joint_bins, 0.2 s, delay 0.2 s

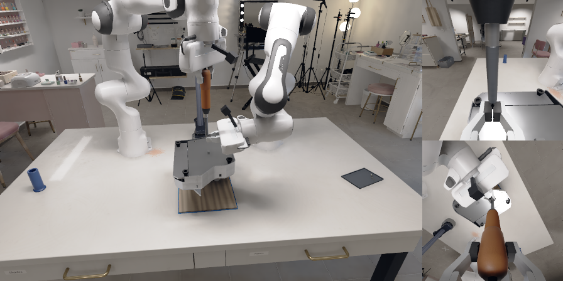R joints 28 2 12 92 0 86 -14, 499 9 494, 0 1 -100, 81 -59 0, 35. L joints -26 10 47 136 99 67 34, 499 19 285, 0 -99 -11, -100 0 0, 2. Camera 1289 -27 695, -88 6 -47, 7 100 -2

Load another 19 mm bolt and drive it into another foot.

128 128 128 128 128 128 128 79 128 128 128 128 128 128 128 43
